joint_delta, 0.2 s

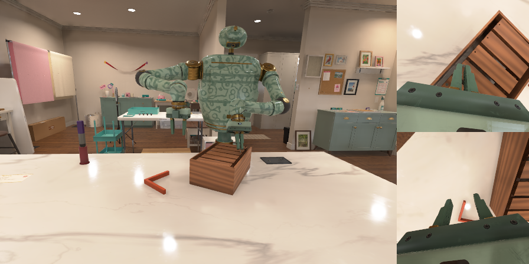R joints 65 70 -78 118 103 -97 -82, 379 -331 187, 0 0 -100, 34 94 0, 48. L joints 56 5 -79 88 53 -104 109, 487 -43 141, 51 -3 -86, -3 -100 1, 6. Torso joints 390. Base. Camera 1358 -336 417, -97 11 -23, 10 99 2

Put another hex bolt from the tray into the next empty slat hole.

L496502496504488507504494 B500500500
